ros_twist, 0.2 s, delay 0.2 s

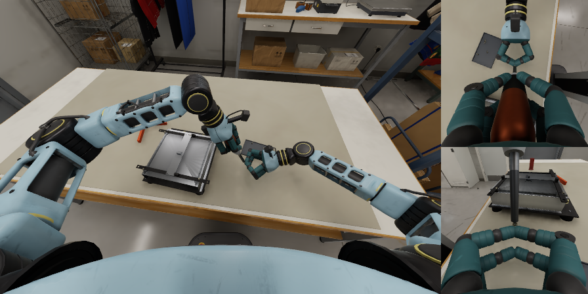R 407 -97 87, 0 91 -41, 100 -1 -2, 0, tips 19 -4 108, 19 4 108, -19 6 109, -19 -6 109. L 409 -43 222, 0 -43 -90, -100 0 0, 6, tips 21 10 128, 19 -12 130, -19 -3 129, -19 7 130. Base. Head 0 55. Camera 126 -1 625, 57 0 -82, 0 -100 0

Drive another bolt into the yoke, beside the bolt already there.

right_twist: {linear: {x: 0.001, y: 0.002, z: 0.006}, angular: {x: 0.00, y: 0.00, z: 0.00}}
right_gripper: {position: 0.000}
right_thumb: {thumb_x: 0.000, thumb_y: 0.000, thumb_z: 0.000}
right_index: {index_x: 0.000, index_y: 0.000, index_z: 0.000}
right_middle: {middle_x: 0.000, middle_y: 0.000, middle_z: 0.000}
right_ring: {ring_x: 0.000, ring_y: 0.000, ring_z: 0.000}
left_twist: {linear: {x: 0.000, y: 0.000, z: 0.000}, angular: {x: 0.00, y: 0.00, z: 0.00}}
left_gripper: {position: 0.000}
left_thumb: {thumb_x: 0.000, thumb_y: 0.000, thumb_z: 0.000}
left_index: {index_x: 0.000, index_y: 0.000, index_z: 0.000}
left_middle: {middle_x: 0.000, middle_y: 0.000, middle_z: 0.000}
left_ring: {ring_x: 0.000, ring_y: 0.000, ring_z: 0.000}
cmd_vel: {linear: {x: 0.000, y: 0.000}, angular: {z: 0.00}}
head: {pan: 0.00, tilt: 0.00}
